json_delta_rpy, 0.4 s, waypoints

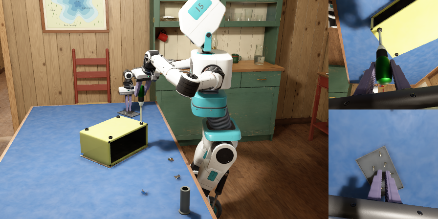R 556 -400 40, 1 -5 -100, 96 29 0, 9. L 426 150 322, 28 -46 -85, 86 52 0, 38. Base. Camera 288 1880 829, 0 -95 -33, -100 -1 1

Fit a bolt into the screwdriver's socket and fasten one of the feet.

{"right": {"position": {"x": -0.1, "y": 0.0, "z": 0.0}}, "left": {"position": {"x": 0.2, "y": -0.2, "z": -5.0}, "grip": 0.00}, "base": {"forward": 0.0, "left": 0.1, "turn_left": 0.0}}
